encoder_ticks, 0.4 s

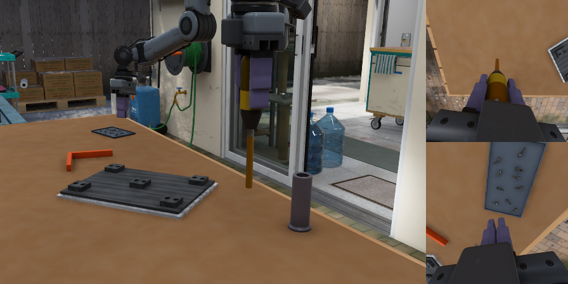R joints -3 -12 67 89 -47 -78 24, 237 -446 80, 12 15 -98, -69 -70 -20, 6. L joints -3 -3 58 117 3 -113 -62, 216 547 293, 0 0 -100, -1 -100 0, 36. Torso joints 648. Base. Camera 517 1144 400, -36 -90 -26, -93 37 1
2010,1915,2808,3056,1512,1161,2317,6,2009,2010,2711,3384,2084,764,1347,36,648,0,0,2048

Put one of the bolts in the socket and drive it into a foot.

2087,1922,2923,3029,1621,1117,2435,8,2009,2011,2710,3385,2083,762,1347,26,648,0,0,2048
